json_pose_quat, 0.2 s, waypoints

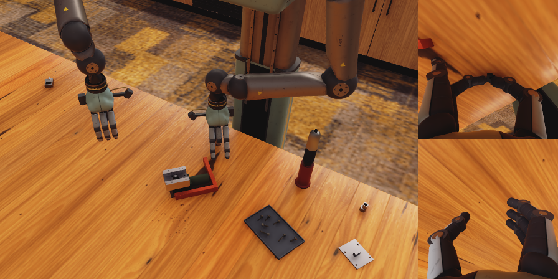R 456 -266 887, 1 0 -100, 66 75 1, 69, tips 0 -44 145, 23 42 147, 0 42 147, -23 42 147. L 210 -12 765, 6 5 -100, -77 -63 -8, 7, tips 0 14 129, 23 -85 142, 0 -11 130, -23 -83 143. Base. Camera 1035 489 1679, -61 -39 -69, -54 84 0
{"right": {"position": [0.456, -0.266, 0.887], "rotation": [0.002, 0.353, 0.936, 0.002], "gripper": 0.069, "thumb": [0.000, -0.044, 0.145], "index": [0.023, 0.042, 0.147], "middle": [0.000, 0.042, 0.147], "ring": [-0.023, 0.042, 0.147]}, "left": {"position": [0.210, -0.012, 0.765], "rotation": [0.035, -0.903, 0.429, -0.015], "gripper": 0.007, "thumb": [0.000, 0.014, 0.129], "index": [0.023, -0.085, 0.142], "middle": [0.000, -0.011, 0.130], "ring": [-0.023, -0.083, 0.143]}, "base": [0.000, 0.000, 0.000]}

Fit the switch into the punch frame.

{"right": {"gripper": 0.070, "thumb": [0.000, -0.045, 0.145], "index": [0.023, 0.043, 0.147], "middle": [0.000, 0.043, 0.147]}, "left": {"position": [0.211, -0.010, 0.772], "rotation": [0.029, -0.901, 0.433, -0.015], "gripper": 0.000, "thumb": [0.000, 0.009, 0.126], "index": [0.023, -0.088, 0.140], "middle": [0.000, -0.003, 0.126], "ring": [-0.023, -0.079, 0.145]}}
